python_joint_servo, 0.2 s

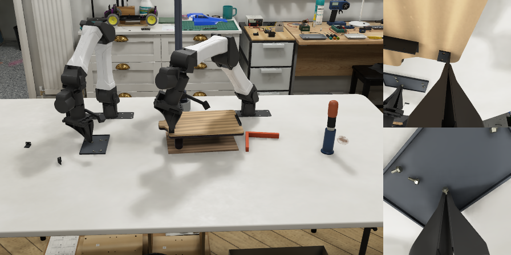R joints -22 0 130 50 88 100, 310 -350 15, 1 3 -100, 85 -53 -1, 2. L joints 42 40 52 70 74 -42, 403 -34 110, 3 -39 -92, 100 7 0, 0. Camera 1876 -40 835, -90 5 -44, 5 100 0
right.servo_j([-0.389, -0.009, 2.275, 0.880, 1.538, 1.738])
right.gripper.move(0.002)
left.servo_j([0.735, 0.706, 0.911, 1.229, 1.299, -0.727])
left.gripper.move(0.000)

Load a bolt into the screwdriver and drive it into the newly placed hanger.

right.gripper.move(0.000)
left.servo_j([0.735, 0.705, 0.911, 1.234, 1.303, -0.727])
